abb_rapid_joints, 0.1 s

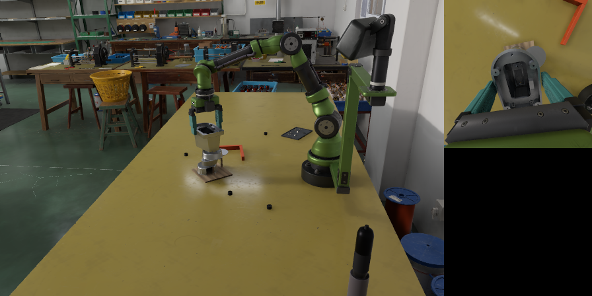R joints 16 23 23 88 -33 83 -142, 444 10 193, 0 0 -100, -80 -60 0, 94. Camera 173 1244 648, 16 -91 -39, -99 -16 -4
MoveAbsJ [15.9,23.5,23.0,88.2,-33.4,82.8,-142.4], vmax, fine, tool0;
g_MoveTo 94.0;

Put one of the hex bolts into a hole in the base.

MoveAbsJ [15.9,23.4,23.0,88.0,-33.5,83.3,-142.6], vmax, fine, tool0;
